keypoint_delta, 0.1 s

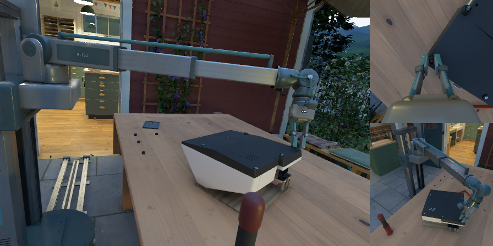R 420 232 712, -6 93 -37, -99 0 17, 14. Base. Camera 1163, 3 26 96, 100 -10 0

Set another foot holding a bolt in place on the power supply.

R502496500495500501505500500 B500500500
